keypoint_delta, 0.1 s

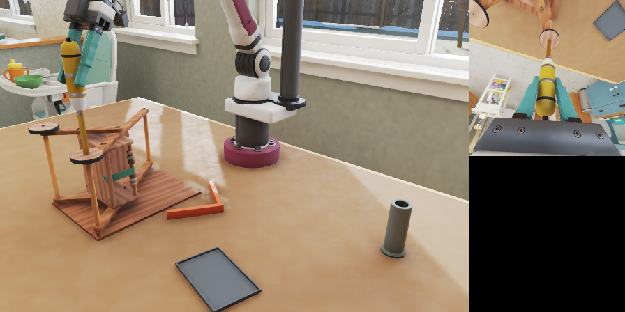R -289 159 717, -24 86 -45, 88 0 -48, 31. Camera 1261, 0 40 92, 100 0 0

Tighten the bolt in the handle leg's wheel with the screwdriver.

R501505499525500486472500515
